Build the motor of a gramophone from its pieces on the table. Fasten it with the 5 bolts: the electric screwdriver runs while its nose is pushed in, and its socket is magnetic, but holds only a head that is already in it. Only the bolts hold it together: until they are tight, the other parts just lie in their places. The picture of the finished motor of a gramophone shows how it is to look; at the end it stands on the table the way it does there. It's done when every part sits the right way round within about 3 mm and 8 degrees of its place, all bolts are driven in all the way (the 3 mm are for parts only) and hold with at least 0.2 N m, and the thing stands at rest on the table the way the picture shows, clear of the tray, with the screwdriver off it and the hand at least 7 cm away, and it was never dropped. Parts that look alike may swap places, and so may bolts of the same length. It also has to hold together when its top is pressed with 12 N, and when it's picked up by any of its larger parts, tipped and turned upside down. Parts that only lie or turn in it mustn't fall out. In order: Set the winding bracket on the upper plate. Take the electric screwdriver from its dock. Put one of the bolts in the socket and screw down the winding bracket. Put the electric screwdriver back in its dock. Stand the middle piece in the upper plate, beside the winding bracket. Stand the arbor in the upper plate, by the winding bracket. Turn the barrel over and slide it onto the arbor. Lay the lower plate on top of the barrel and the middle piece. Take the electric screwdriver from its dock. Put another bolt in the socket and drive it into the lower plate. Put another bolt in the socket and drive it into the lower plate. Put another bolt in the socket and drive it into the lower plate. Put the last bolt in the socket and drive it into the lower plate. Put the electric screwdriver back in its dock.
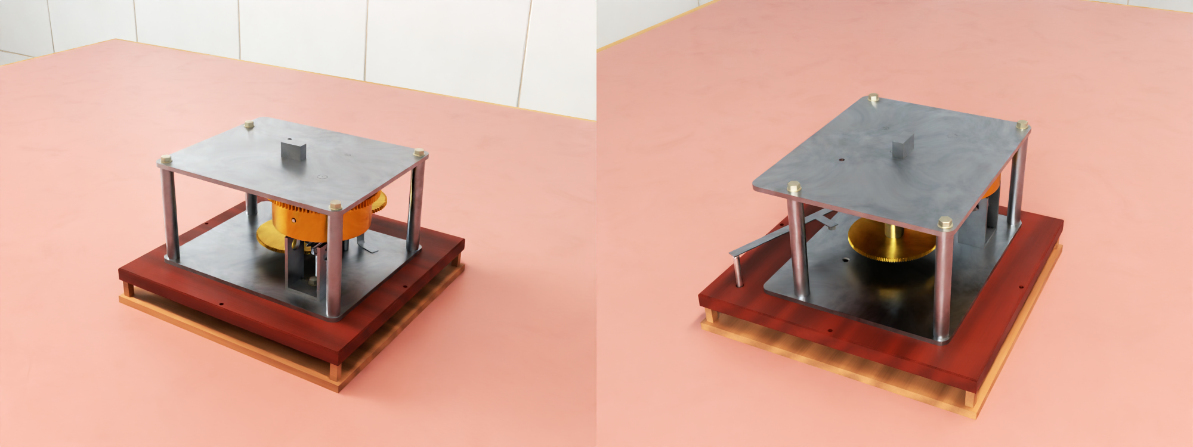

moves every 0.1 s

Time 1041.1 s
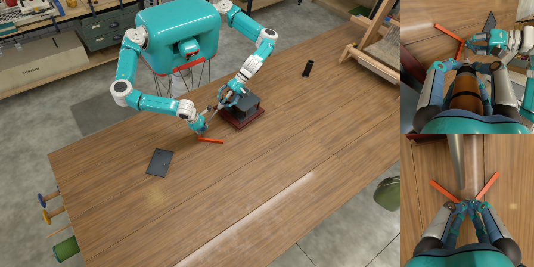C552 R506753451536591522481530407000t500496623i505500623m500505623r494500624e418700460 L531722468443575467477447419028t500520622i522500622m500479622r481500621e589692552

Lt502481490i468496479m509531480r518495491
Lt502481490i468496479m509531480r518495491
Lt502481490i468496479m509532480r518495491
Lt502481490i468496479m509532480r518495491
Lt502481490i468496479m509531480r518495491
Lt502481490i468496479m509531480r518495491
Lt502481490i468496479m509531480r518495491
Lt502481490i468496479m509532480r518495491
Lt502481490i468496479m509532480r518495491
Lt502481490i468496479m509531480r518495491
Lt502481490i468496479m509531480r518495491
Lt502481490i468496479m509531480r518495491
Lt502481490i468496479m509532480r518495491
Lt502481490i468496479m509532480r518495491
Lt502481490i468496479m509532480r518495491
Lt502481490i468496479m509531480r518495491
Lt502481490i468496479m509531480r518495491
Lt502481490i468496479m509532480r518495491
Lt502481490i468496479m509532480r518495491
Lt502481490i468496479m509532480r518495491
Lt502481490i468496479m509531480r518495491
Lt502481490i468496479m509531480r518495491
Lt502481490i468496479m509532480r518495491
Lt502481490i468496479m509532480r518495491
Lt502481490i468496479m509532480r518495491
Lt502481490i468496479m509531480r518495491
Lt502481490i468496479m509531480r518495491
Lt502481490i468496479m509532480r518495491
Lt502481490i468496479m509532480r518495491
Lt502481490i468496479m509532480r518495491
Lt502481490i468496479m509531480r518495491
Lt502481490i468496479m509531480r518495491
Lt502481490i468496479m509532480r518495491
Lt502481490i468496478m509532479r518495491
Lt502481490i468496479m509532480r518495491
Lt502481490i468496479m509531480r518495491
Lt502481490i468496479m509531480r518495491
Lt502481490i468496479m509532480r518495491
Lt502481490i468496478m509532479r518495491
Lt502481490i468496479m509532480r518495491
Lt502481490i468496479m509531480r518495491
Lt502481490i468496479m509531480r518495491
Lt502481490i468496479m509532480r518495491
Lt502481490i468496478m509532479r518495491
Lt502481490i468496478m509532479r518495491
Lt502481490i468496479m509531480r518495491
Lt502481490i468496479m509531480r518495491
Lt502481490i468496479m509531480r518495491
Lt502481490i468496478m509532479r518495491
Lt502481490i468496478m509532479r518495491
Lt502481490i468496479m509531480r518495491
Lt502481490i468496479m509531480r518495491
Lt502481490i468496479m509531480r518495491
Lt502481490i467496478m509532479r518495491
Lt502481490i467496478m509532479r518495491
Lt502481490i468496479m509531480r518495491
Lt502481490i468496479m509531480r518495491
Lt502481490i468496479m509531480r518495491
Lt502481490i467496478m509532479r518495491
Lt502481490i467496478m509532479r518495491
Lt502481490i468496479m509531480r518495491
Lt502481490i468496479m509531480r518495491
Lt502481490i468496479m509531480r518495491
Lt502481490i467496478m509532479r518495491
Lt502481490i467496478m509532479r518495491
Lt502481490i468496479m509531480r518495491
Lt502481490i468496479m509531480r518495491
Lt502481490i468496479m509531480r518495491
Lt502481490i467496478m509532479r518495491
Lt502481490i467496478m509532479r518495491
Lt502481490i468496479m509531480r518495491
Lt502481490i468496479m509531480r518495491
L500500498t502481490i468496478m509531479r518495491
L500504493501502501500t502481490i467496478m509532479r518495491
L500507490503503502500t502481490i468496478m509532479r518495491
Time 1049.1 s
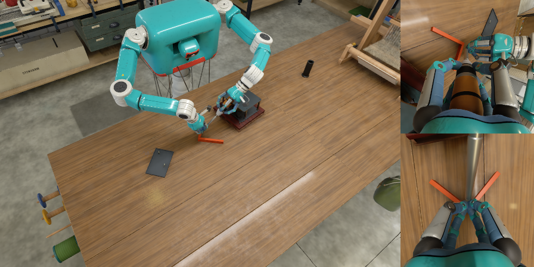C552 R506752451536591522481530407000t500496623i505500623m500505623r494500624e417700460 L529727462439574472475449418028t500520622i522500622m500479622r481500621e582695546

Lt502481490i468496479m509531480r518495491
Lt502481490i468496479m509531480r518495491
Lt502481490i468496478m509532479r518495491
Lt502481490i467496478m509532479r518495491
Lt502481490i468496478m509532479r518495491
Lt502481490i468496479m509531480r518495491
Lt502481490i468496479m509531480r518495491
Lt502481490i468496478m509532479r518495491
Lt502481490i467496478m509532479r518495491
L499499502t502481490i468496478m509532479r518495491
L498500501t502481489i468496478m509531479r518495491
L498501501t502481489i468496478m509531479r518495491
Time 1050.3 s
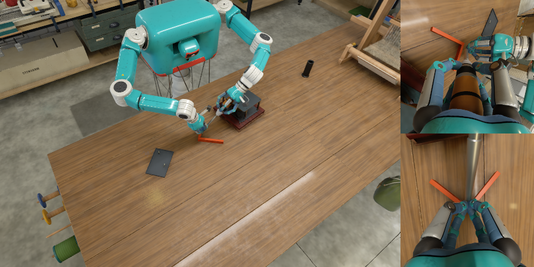C552 R506753451536591522481530407000t500496623i505500623m500505623r494500624e417700460 L529728462439574472475449418028t500520622i522500622m500479622r481500621e582695546

L498501500503496501500t502481490i468496479m509531480r518495491
L499500500508491503500t502482490i468496479m509531480r518495491
L498499501510488505500t502482490i468496479m509531481r518495491
L497499502511486505500t502482490i468496479m509531480r518495491
L497499502511486505500t502482490i468496479m509531480r518495491
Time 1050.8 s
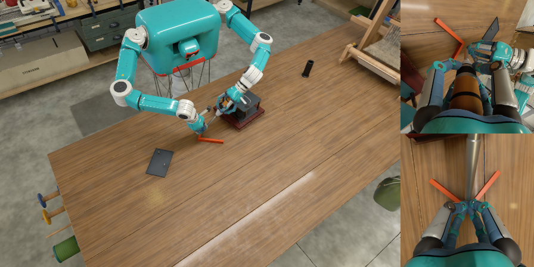C552 R506753450536591522481530407000t500496623i505500623m500505623r494500624e417700460 L529728462439574472493460409028t500520622i522500622m500479622r481500621e582694546

L497497501511486505500t502482490i468496479m509531479r518495491
L497497500511486505500t502482490i468496479m509531480r518495491
Ri468500472 L499497499511487505500t502482490i468496479m509531480r518495491
L500498499511487505500t502482490i469496480m509531480r518495491
L500499499511486505500t502482490i468496479m509531480r518495491
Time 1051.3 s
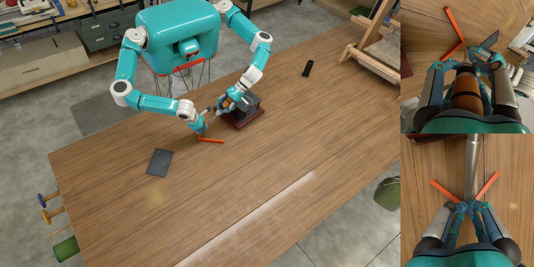C552 R506753450536591522481530407000t500496623i505500623m500505623r494500624e417700460 L529728461439574472523483404028t500520622i522500622m500479622r481500621e582693546

R500498501 L500500500512483506500t502482490i468496479m509531480r518495491
L499500501515479508500t502482490i468496479m509531480r518495491
L499499502518477509500t502481490i468496479m509531480r518495491
L499498501519477509500t502481490i468496479m509531480r518495491
L500497500519476509500t502481490i468496479m509532479r518495491
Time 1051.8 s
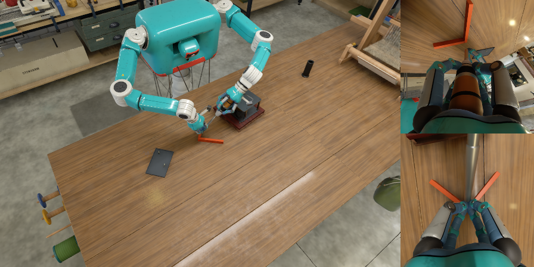C552 R506753451536591522481530407000t500496623i505500623m500505623r494500624e417700460 L529728461439574471560518422028t500520622i522500622m500479622r481500621e582692546

L500498500519476509500t502481490i468496479m509532479r518495491
L500498500518476509500t502481490i468496479m509532479r518495491
L500498501518476509500t502481490i468496479m509531480r518495491
L500498501519476509500t502481489i468496479m509531479r518495491
L500498500519476509500t502481490i468496479m509532479r518495491
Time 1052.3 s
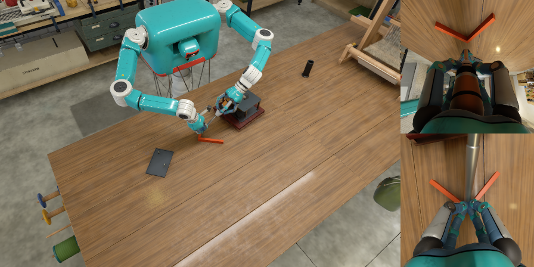C552 R506753451536591522481530407000t500496622i505500623m500505623r494500624e417700460 L529729461440575470580551468028t500521622i522500622m500479622r481500621e583689546

L500498500519476509500t502481490i468496479m509532479r518495491
L500498502519476509500t502481489i469496479m509531480r518495491
L500498502513482507500t502481489i468496479m509531480r518495491
L500498502505493503500t502481490i468496479m509531480r518495491
Lt502481490i468496479m509531480r518495491
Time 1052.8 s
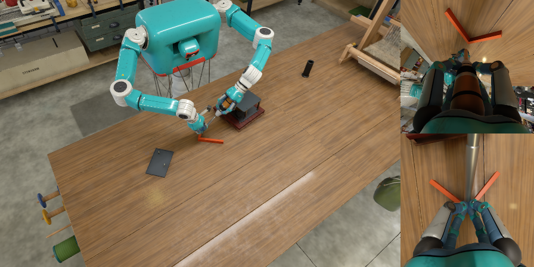C552 R506753451536591522481530407000t500496622i505500623m500505623r494500624e417700460 L530729461441575470577563505028t500521622i522500622m500479622r481500621e583687546

L499498501500500500500t502481490i468496479m509531480r518495492
Lt502481490i468496479m509531480r518495492
Lt502481490i468496479m509531480r518495491
Lt502481490i468496479m509531480r518495491
Lt502481490i468496479m509531480r518495491
Lt502481490i468496479m509531480r518495491
Lt502481490i468496479m509531480r518495491
Lt502481490i468496479m509531480r518495491
Lt502481490i468496479m509531480r518495491
Lt502481490i468496479m509531480r518495491
Lt502481490i468496479m509531480r518495491
Lt502481490i468496479m509531480r518495491
Lt502481490i468496479m509531480r518495491
Lt502481489i468496479m509531480r518495491
Lt502481489i468496479m509531480r518495491
Lt502481489i468496479m509531480r518496491
Lt502481489i468496478m509531480r518496490
Lt502481489i468496478m509531480r518496490
Lt502481489i468496479m509531480r518496490
Lt502481489i468496479m509531480r518496491
Lt502481489i468496479m509531480r518496491
Lt502481489i468496479m509531480r518496491
Lt502481489i468496479m509531480r518496491
Lt502481489i468496479m509531480r518496491
Lt502481489i468496479m509531480r518496491
Lt502481489i468496479m509531480r518496491
Lt502481489i468496479m509531480r518496491
Lt502481489i468496479m509531480r518496491
Lt502481489i468496479m509531480r518496491
Lt502481489i468496479m509531480r518496491
Lt502481489i468496479m509531480r518496491
Lt502481489i468496479m509531480r518496491
Lt502481489i468496479m509531480r518496491
Lt502481489i468497479m509531480r518496491
Lt502481489i468497479m509531480r518496491
Lt502481489i468497479m509531480r518496491
Lt502481489i468497479m509531480r518496491
Lt502481489i468497479m509531480r518496491
Lt502480489i468497479m509531480r518496491
Lt502480489i468497479m509531480r518496491
R500499501t500522483i469500473m500468472r533500471 Lt502480489i468497479m509531481r518496491
Rt500515489i477500482m500476482r525500481 Lt502481489i468497479m509531481r518496491
Rt500502497i494500495m500493494r507500494 Lt502480489i468497479m509531480r518496491
Rt500493501i506500500m500505500r495500499 Lt502480489i468497479m509531480r518496491
Rt500493501i506500500m500505500r495500499 Lt502480489i468497479m509531480r518496491
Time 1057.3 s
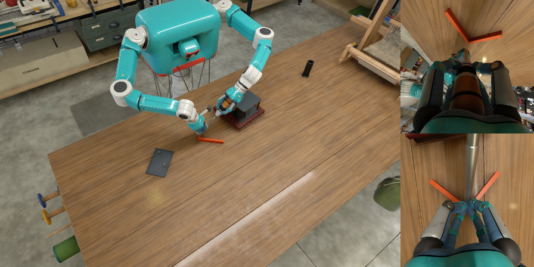C552 R506753450536591522481530407000t500495622i506500623m500507623r493500623e417700460 L529729461441575470577563505028t500521622i522500622m500479622r481500621e583687546

Ri505500501r496500500 Lt502480489i468497479m509531481r518496491
Lt502480489i468497479m509531480r518496491
Rt500498500 Lt502480489i468497479m509531480r518496491
Rt500494500i506500500m500505500r495500500 Lt502481489i468497479m509532480r518496491
R498499501t500490500i508500500m500508500r493500500 Lt502481489i468497479m509532480r518496491
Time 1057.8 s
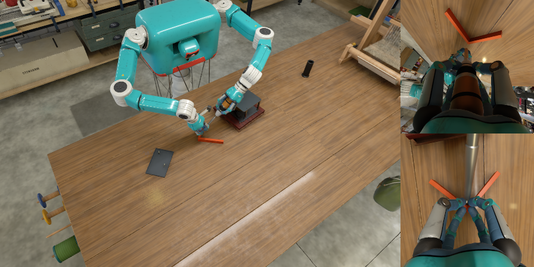C552 R506753451536591522481530407013t500486623i513500623m500513623r487500623e417700460 L529729461441575470577563505028t500521622i522500622m500479622r481500622e583687546

R496499500t500490500i509500500 L501496501t502480489i468497479m509532480r518496491
R490500498502503502500t500496500i506500500 L506490504t502480489i468497479m509531480r518496491
R483501494504508504500t500501500i502500500 L512482507500500499500t502480489i468497479m509531481r518496491
R476500490506517508500 L516471511502500496500t502480489i468497479m509531481r518496491
R471499488509525512500 L517463512503501492500t502480489i468497479m509531480r518496491
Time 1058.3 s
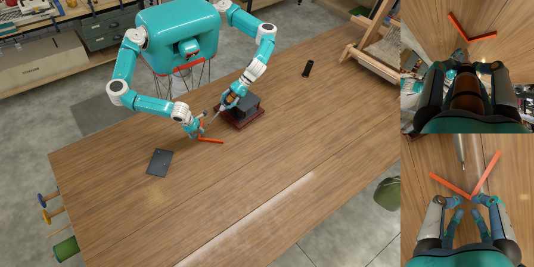C552 R499754448533592523466534412025t500481623i519500623m500519623r482500623e413699460 L534722464443577471579561506028t500521622i522500622m500479622r481500622e586683548

R469500486510529515500 L520461514504501490500t502480489i468497479m509531480r518496491
R469501486509531516500 L522463515504501489500t502480489i468497479m509531480r518496491
R470501485508532516500 L524468516504501489500t502480489i468497479m509531480r518496491
R469500485508532515500 L524475517505501489500t502480489i468497479m509531480r518496491
R469499486507532515500 L527483518505502489500t502480489i468497479m509531480r518496491
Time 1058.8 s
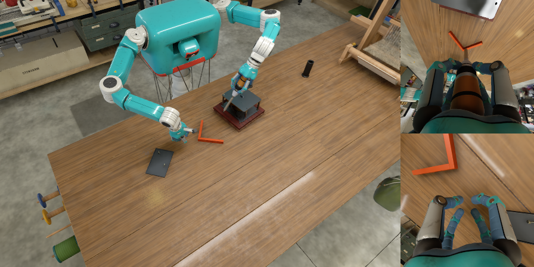C552 R480755439519595524412527461024t500481623i519500623m500519623r482500623e407695460 L549704473461590479591541508028t500521622i522500622m500479622r481500622e588667552

R468498486506532516500 L529489518505502489500t502480489i468497479m509531480r518496490
R470498487505532516500 L530493519505501489500t502480489i468497479m509531480r518496491
R471499487503533516500 L529495518504501490500t502480489i468497479m509531480r518496491
R471500487502533516500 L528496519504502490500t502480489i468497479m509531480r518496491
R470500486502532515500 L528497520505502489500t502480489i468497479m509531481r519496491
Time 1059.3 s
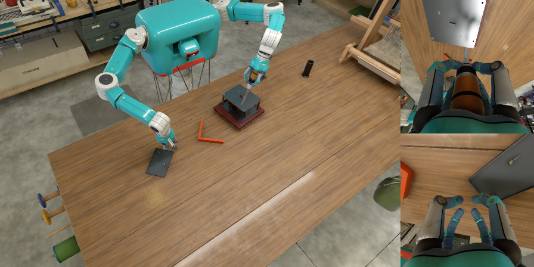C552 R465755432506597524401502517024t500481623i519500623m500519623r482500623e403691460 L564703481478597487597524508028t500521622i522500622m500479622r481500622e592661558

R472500486501530514500 L527497520505501489500t502480489i468497479m509531481r519496491
R475499487500527513500 L526497519505501490500t502480489i468497478m509531480r519496490
R481499491499519510500 L526499518505501490500t502480489i468497478m509532479r519496490
R488499495499512506500 L524500516504501491500t502480489i468497478m509532479r519496490
R494499498 L518499513503501494500t502480489i468497479m509531480r519496490
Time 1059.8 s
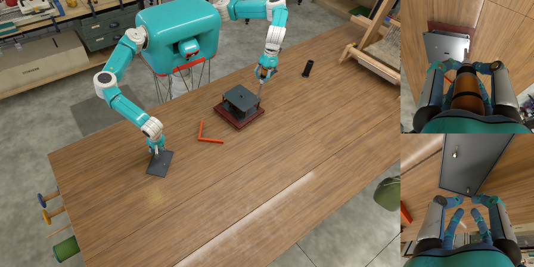C552 R453756426496597524420483557024t500481623i519500623m500519623r482500623e401689460 L581703492497600497600503507028t500521622i522500621m500479622r480500622e596657564

L511498509502501496500t502480489i468497479m509531480r519496490
R500499501500500500500 Lt502480489i468497479m509531480r519496490
L500497502500500499500t502480489i468497479m509531480r519496490
Lt502480489i468497479m509531480r519496490
Lt502480489i468497479m509531480r519496490
Lt502480489i468497479m509531480r519496490
Lt502480489i468497479m509531480r519496490
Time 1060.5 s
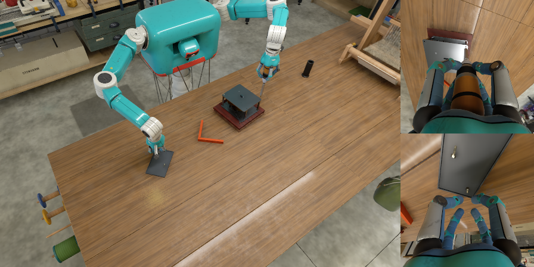C552 R453756426496597525420482557024t500481623i519500623m500519623r482500623e401689460 L583703493500600498600500506028t500520622i522500622m500479622r480500622e597657565

Lt502480489i468497479m509531480r519496490
Lt502480489i468497479m509531480r519496490
Lt502480489i468497479m509531480r519496490
Lt502480489i468497479m509531480r519496490
Lt502480489i468497479m509531480r519496490
Lt502480489i468497479m509531480r519496490
Lt502480489i468497479m509531480r519496490
Lt502480489i468497479m509531480r519496490
Lt502480489i468497479m509531480r519496490
Lt502480489i468497479m509531480r519496490
Lt502480489i468497479m509531480r519496490
Lt502480489i468497479m509531480r519496490
Lt502480489i468497479m509531480r519496490
Lt502480489i468497479m509531480r519496490
Lt502480489i468497479m509531480r519496490
Lt502480489i468497479m509531480r519496490
Lt502480489i468497479m509531480r519496490
Lt502480489i468497479m509531480r519496489
Lt502480489i468497479m509531480r519496489
Lt502480489i468497479m509531480r519496489
Lt502480489i468497480m509531480r519496490
Lt502480489i468497479m509531480r519496490
Lt502480489i468497479m509531480r519496490
Lt502480489i468497479m509531480r519496490
Lt502480489i468497479m509531480r519496490
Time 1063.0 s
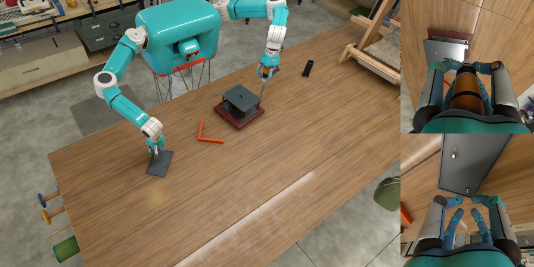C552 R453756426496597525420482557024t500481623i519500623m500519623r482500623e401689460 L583703493500600498600500506028t500520622i522500622m500479622r481500621e597657565

Lt502480489i468497479m509531480r519496490
Lt502480489i468497479m509531480r519496490
Lt502480489i468497479m509531480r519496490
Lt502480489i468497479m509531480r519496490
Lt502480489i468497479m509531480r519496490
Lt502480489i468497479m509531480r519496490
Lt502480489i468497479m509531480r519496490
Lt502480489i468497479m509531480r519496490
Lt502480489i468497479m509531480r519496490
Lt502480489i468497479m509531480r519496490
Lt502480489i468497479m509531480r519496490
Lt502480489i468497479m509531480r519496490
Lt502480489i468497479m509531480r519496490
Lt502480489i468497479m509531480r519496490
Lt502480489i468497479m509531480r519496490
Lt502480489i468497479m509531480r519496490
Lt502480489i468497479m509531480r519496490
Lt502480489i468497479m509531480r519496490
Lt502480489i468497479m509531480r519496490
Lt502480489i468497479m509531480r519496490
Lt502480489i468497479m509531480r519497490
Lt502480489i468497479m509531480r519497490
Lt502480489i468497479m509531480r519497490
Lt502480489i468497479m509531480r519497490
Lt502480489i468497479m509531480r519497490
Lt502480489i468497479m509531480r519497490
Lt502480489i468497479m509531480r519497490
Lt502480489i468497479m509531480r519497490
Lt502480489i468497479m509531480r519497490
Lt502480489i468497479m509531480r519497490
Lt502480489i468497479m509531480r519497490
Lt502480489i468497479m509531480r519497490
Lt502480489i468497479m509531480r519497490
Lt502480489i468497479m509531480r519497490
Lt502480489i468497479m509531480r519497490
Lt502480489i468497479m509531480r519497490
Lt502480489i468497480m509531480r519497490
Lt502480489i468497480m509531480r519497490
Lt502480489i468497479m509531480r519497490
Lt502480489i468497479m509531480r519497490
Lt502480489i468497479m509531480r519497490
Lt502480489i468497479m509531480r519497490
Lt502480489i468497479m509531480r519497490
Lt502480489i468497479m509531480r519497490
Lt502480489i468497479m509531480r519497490
Lt502480489i468497479m509531480r519497490
Lt502480489i468497479m509531480r519497490
Lt502480489i468497479m509531480r519497490
Lt502480489i468497479m509531480r519497490
Lt502480489i468497479m509531480r519497490
Lt502480489i468497479m509531480r519497490
Lt502480489i468497479m509531480r519497490
Lt502480489i468497479m509531480r519497490
Lt502480489i468497479m509531480r519497490
Lt502480489i468497479m509531480r519497490
Lt502480489i468497479m509531480r519497490
Lt502480489i468497479m509531480r519497490
Lt502480489i468497479m509531480r519497490
Lt502480489i468497479m509531480r519497490
Lt502480489i468497479m509531480r519497490
Lt502480489i468497479m509531480r519497490
Lt502480489i468497479m509531480r519497490
Lt502480489i468497479m509531480r519497490
Lt502480489i468497479m509531480r519497490
Lt502480489i468497479m509531480r519497490
Lt502480489i468497479m509531480r519497490
Lt502480489i468497479m509531480r519497490
Lt502480489i468497479m509531480r519497490
Lt502480489i468497479m509531480r519497490
Lt502480489i468497479m509531480r519497490
Lt502480489i468497479m509531480r519497490
Lt502480489i468497479m509531480r519497490
Lt502480489i468497479m509531480r519497490
Lt502480489i468497479m509531480r519497490
L500501501t502480489i468497479m509531480r519497490
L501505502t502480489i468497479m509531480r519497490
L501507503t502480489i468497479m509531480r519497490
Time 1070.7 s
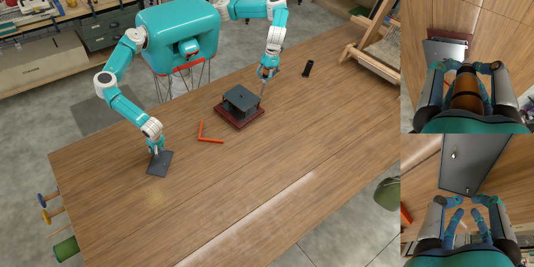C552 R453756426496597525420482557024t500481623i519500623m500519623r482500623e401689460 L583704493500600498600500506028t500520622i522500622m500479622r481500621e597657566

L500507502t502480489i468497479m509531480r519497490
L500505501t502480489i468497479m509531480r519497490
L499503501t502480489i468497479m509531480r519497490
L499501501t502480489i468497479m509531480r519497490
Lt502480489i468497479m509531480r519497490
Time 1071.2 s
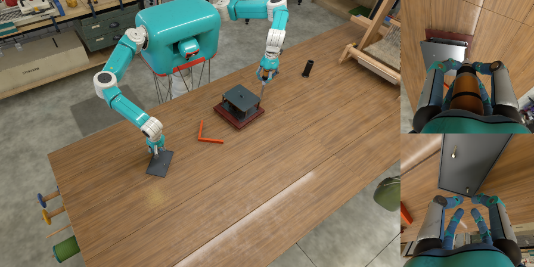C552 R452756426496597524420482557024t500481623i519500623m500519623r482500623e401689460 L583708494500600498600500506028t500520622i522500622m500479622r481500621e598659566

Lt502480489i468497479m509531480r519497490
Lt502480489i468497479m509531480r519497490
Lt502480489i468497480m509531480r519497490
Lt502480489i468497479m509531480r519497490
Lt502480489i468497479m509531480r519497490
Lt502480489i468497479m509531480r519497490
Lt502480489i468497479m509531480r519497490
Lt502480489i468497479m509531480r519497490
L499499501t502480489i468497479m509531480r519497490
L500498501t502480489i468497480m509531480r519497490
L500498501t502480489i468497479m509531480r519497490
L500497501t502480489i468497479m509531480r519497490
L500497502t502480489i468497479m509531480r519497490
Lt502480489i468497479m509531480r519497490
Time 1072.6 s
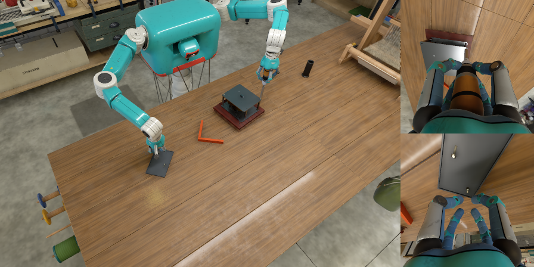C552 R453756426496597525420482557024t500481623i519500623m500519623r482500623e401690460 L584708494500600498600500506028t500520622i522500622m500479622r481500621e598659566

L498498502t502480489i468497479m509531480r519497490
Lt502480489i468497479m509532480r519497490
L498497501t502480489i468497479m509531480r519497490
L498497500t502480489i468497479m509531480r519497490
L498498499t502480489i468497479m509531480r519497490
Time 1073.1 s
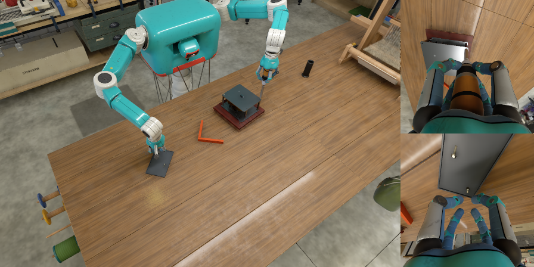C552 R453756426496597524420482557024t500481623i519500623m500519623r482500623e401689460 L583708494500600498600500506028t500520622i522500622m500479622r481500621e598659566

L499498499t502480489i468497479m509532480r519497490
L500497500t502480489i468497479m509531480r519497490
L501497500t502480489i468497479m509531480r519497490
L501498501t502480489i468497479m509531480r519497490
L501498502t502480489i468497479m509531480r519497490
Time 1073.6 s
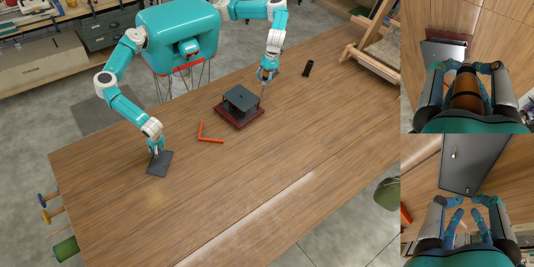C552 R453756426496597525420482557024t500481623i519500623m500519623r482500623e401689460 L583708493500600498600500506028t500520622i522500622m500479622r481500621e598659566

Lt502480489i468497479m509531480r519497490
L500498503t502480489i468497479m509531480r519497490
Lt502480489i468497479m509531480r519497490
L498498502t502480489i468497479m509531480r519497490
L498498501t502480489i468497479m509531480r519497490
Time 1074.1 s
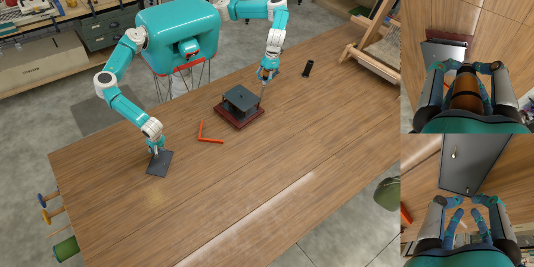C552 R453756426496597524420482557024t500481623i519500623m500519623r482500623e401689460 L584708494500600498600500506028t500520622i522500622m500479622r481500621e598659566

L499498500t502480489i468497479m509531480r519497490
Lt502480489i468497479m509531480r519497490
L499499500t502480489i468497479m509531480r519497490
Lt502480489i468497479m509531480r519497490
Lt502480489i468497479m509531480r519497490
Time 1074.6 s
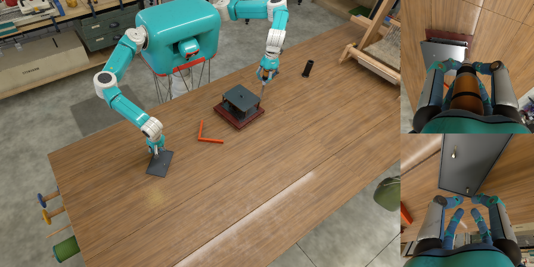C552 R453756426496597524420482557024t500481623i519500623m500519623r482500623e401689460 L583708494500600498600500506028t500520622i522500622m500479622r481500621e598659566

Lt502480489i468497480m509531480r519497490
Lt502480489i468497480m509531480r519497490
Lt502480489i468498479m509531480r519497490
Lt502480489i468498479m509531480r519497490
Lt502480489i468498479m509531480r519497490e503513498
Lt502480489i468498479m509531480r519497490
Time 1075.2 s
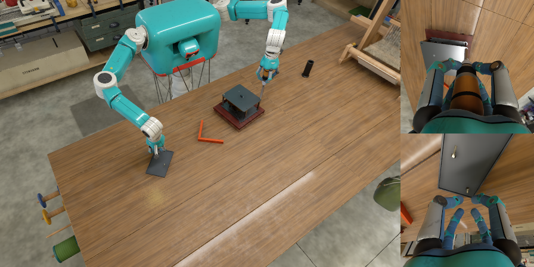C552 R453756426496597524420482557024t500481623i519500623m500519623r482500623e401690460 L583708494500600498600500506028t500520622i522500622m500479622r481500621e598661566

Lt502480489i468498480m509531480r519497490
Lt502480489i468498480m509531480r519497490
Lt502480489i468498479m509531480r519497490
L500498501t502480489i468498479m509531480r519497490
L500496501t502480489i468498479m509531480r519497490
L500494501t502480489i468498479m509531480r519497490
Lt502480489i468498479m509532480r519497490
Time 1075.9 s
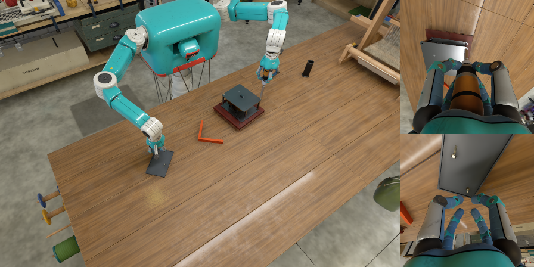C552 R453756425496597525420482557024t500481623i519500623m500519623r482500623e401690460 L583707494500600498600500506028t500520622i522500622m500479622r481500621e598662565

Lt502480489i468498479m509532480r519497490
L499497501t502480489i468498479m509531480r519497490
Lt502480489i468498479m509531480r519497490
Lt502480489i468498479m509531480r519497490
Lt502480489i468498479m509532480r519497490
Lt502480489i468498479m509532480r519497490
Lt502480489i468498479m509531480r519497490
Lt502480489i468498479m509531480r519497490
Lt502480489i468498479m509531480r519497490
Lt502480489i468498479m509532480r519497490
Lt502480489i468498479m509532480r519497490
Lt502480489i468498479m509531480r519497490
Lt502480489i468498479m509531480r519497490
Lt502480489i468498479m509531480r519497490
Lt502480489i468498479m509532480r519497490
Lt502480489i468498479m509532480r519497490
Lt502480489i468498479m509531480r519497490
Lt502480489i468498479m509531480r519497490
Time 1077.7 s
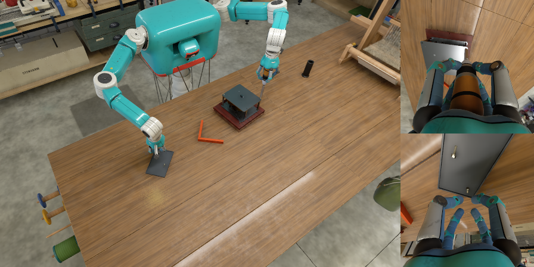C552 R453756426496597525420482557024t500481623i519500623m500519623r482500623e401690460 L583707494500600498600500506028t500520622i522500622m500479622r481500621e598661565

Lt502480489i468498479m509531480r519497490
Lt502480489i468498479m509532480r519497490
Lt502480489i468498479m509532480r519497490
Lt502480489i468498479m509531480r519497490
Lt502480489i468498479m509531480r519497490
Lt502480489i468498479m509531480r519497490
Lt502480489i468498479m509532480r519497490
Lt502480489i468498479m509532480r519497490
Lt502480489i468498479m509531480r519497490
Lt502480489i468498479m509531480r519497490
Lt502480489i468498479m509531480r519497490
Lt502480489i468498479m509532480r519497490
Lt502480489i468498479m509532480r519497490
Lt502480489i468498479m509531480r519497490
Lt502480489i468498479m509531480r519497490
Lt502480489i468498479m509531480r519497490
Lt502480489i468498479m509532480r519497490
Lt502480489i468498479m509532480r519497490
Lt502480489i468498479m509531480r519497490
Lt502480489i468498479m509531480r519497490
Lt502480489i468498479m509531480r519497490
Lt502480489i468498479m509532480r519497490
Lt502480489i468498479m509532480r519497490
Lt502480489i468498479m509531480r519497490
Lt502480489i468498479m509531480r519497490
Lt502480489i468498479m509531480r519497490
Lt502480489i468498479m509532480r519497490
Lt502480489i468498479m509532480r519497490
Lt502480489i468498479m509531480r519497490
Lt502480489i468498479m509531480r519497490
Lt502480489i468498479m509531480r519497490
Lt502480489i468498479m509532480r519497490
Lt502480489i468498479m509532480r519497490
Lt502480489i468498479m509531480r519497490
Lt502480489i468498479m509531480r519497490
Lt502480489i468498479m509531480r519497490
Lt502480489i468498479m509532480r519497490
Lt502480489i468498479m509532480r519497490
Lt502480489i468498479m509531480r519497490
Lt502480489i468498479m509531480r519497490
Lt502480489i468498479m509531480r519497490
L499498501t502480489i468498479m509532480r519497490
L499500502t502480489i468498479m509532480r519497490
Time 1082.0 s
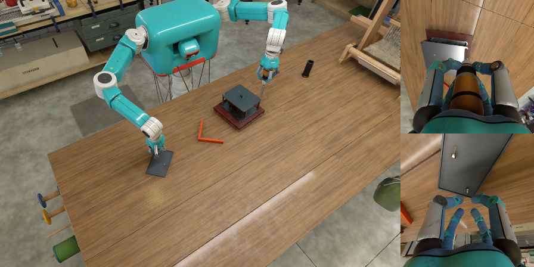C552 R453756426496597525420482557024t500481623i519500623m500519623r482500623e401690460 L583707494500600498600500506028t500520622i522500622m500479622r481500621e598661565

L499501502t502480489i468498479m509531480r519497490
L499501501t502480489i468498479m509531480r519497490
L498500500t502480489i468498480m509531480r519497490
Lt502480489i468498480m509531480r519497490
Lt502480489i468498480m509532480r519497490
L500500501t502480489i468498480m509532480r519497490
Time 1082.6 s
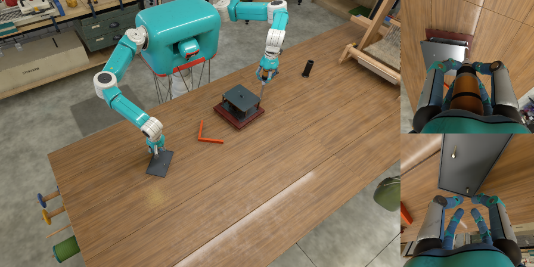C552 R453756426496597524420482557024t500481623i519500623m500519623r482500623e401690460 L583708494500600498600500506028t500520622i522500622m500479622r481500621e598662565

Lt502480489i468498480m509531480r519497490
Lt502480489i468498480m509531480r519498490
Lt502480489i468498480m509531480r519498490
Lt502480489i468498480m509531480r519498490
Lt502480489i468498480m509531480r519498490
Lt502480489i468498480m509531480r519498490
L500499501t502480489i468498480m509531480r519498490
L500498501t502480489i468498480m509531480r519498490
L500497501t502480488i468498479m509531479r519498490
L500497501t502480488i468498479m509532479r519498490
L500497501t502480489i468498479m509531480r519498490
L500497502t502480489i468498479m509531480r519498490
L499497502t502480489i468498479m509531480r519498490
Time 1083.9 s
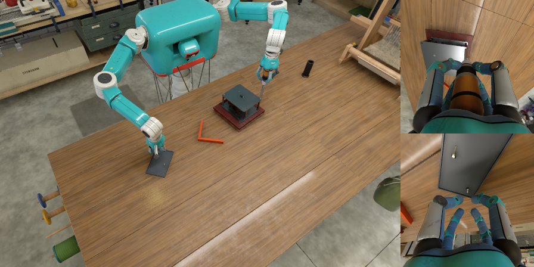C552 R453756426496597525420482557024t500481623i519500623m500519623r482500623e401690460 L583708494500600498600500506028t500520622i522500622m500479622r481500621e599662566

L498497502t502480489i468498479m509531480r519498490
L497498501t502480489i468498479m509531480r519498490
L497498500t502480489i468498479m509531480r519498490
L498498499t502480489i468498479m509531480r519498490
Lt502480489i468498479m509531480r519498490
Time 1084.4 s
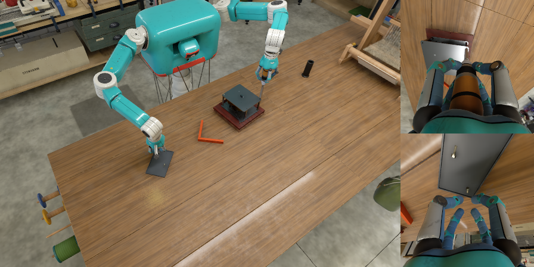C552 R453756426496597524420482557024t500481623i519500623m500519623r482500623e401690460 L582708494500600498600500506028t500520622i522500622m500479622r481500621e598662565

L500497500t502480489i468498480m509531480r519498490
L501498500t502480489i468498480m509531480r519498490
L502498500t502480489i468498479m509531480r519498490
Lt502480489i468498479m509531480r519498490
L501497502t502480489i468498479m509531480r519498490
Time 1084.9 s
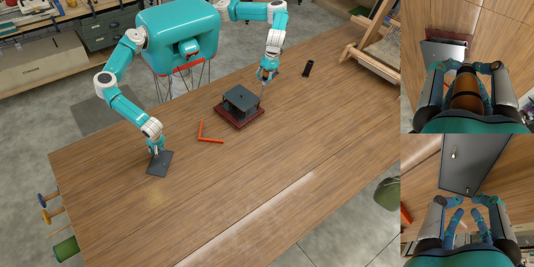C552 R453756426496597524420482557024t500481623i519500623m500519623r482500623e401690460 L583708493500600498600500506028t500520622i522500622m500479622r481500621e598662565

L500498503t502480489i468498479m509531480r519498490
L499498503t502480489i468498479m509531480r519498490
L498497502t502480489i468498479m509531480r519498490
Lt502480489i468498479m509531480r519498490
L498498500t502480489i468498479m509531480r519498490
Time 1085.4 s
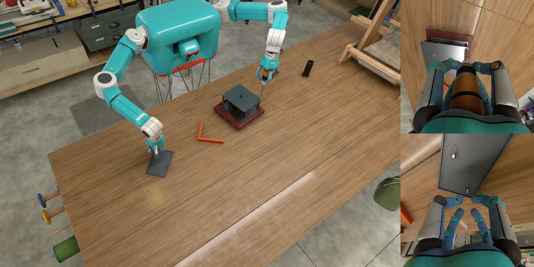C552 R453756426496597525420482557024t500481623i519500623m500519623r482500623e401690460 L583708494500600498600500506028t500520622i522500622m500479622r481500621e599662566

Lt502480489i468498479m509531480r519498490
L499499501t502480489i468498480m509531480r519498490
L500499501t502480489i468498479m509531480r519498490
Lt502480489i468498479m509531480r519498490
Lt502480489i468498479m509531480r519498490
